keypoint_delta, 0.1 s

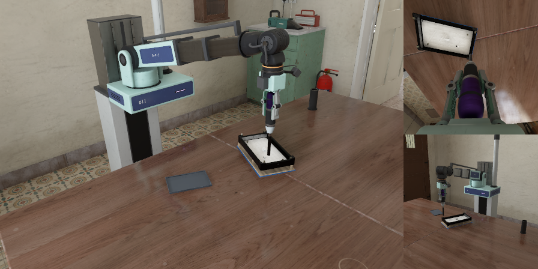R 204 421 983, 0 100 0, 47 0 -88, 32. Base. Camera 658, -2 44 90, 100 5 0

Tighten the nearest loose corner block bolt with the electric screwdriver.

R499500500505499491496499508 B500500500
